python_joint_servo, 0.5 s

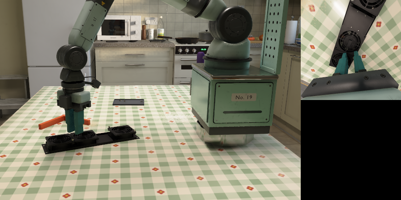R joints 0 58 15 95 155 -30 155, 504 59 59, 0 0 -100, -82 58 0, 22. Camera 362 1009 400, -10 -96 -25, -100 10 1
arm.servo_j([0.008, 1.006, 0.258, 1.665, 2.701, -0.523, 2.706])
arm.gripper.move(0.022)

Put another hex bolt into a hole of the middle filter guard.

arm.servo_j([0.351, 0.901, 0.430, 1.868, 2.432, -0.528, 2.256])
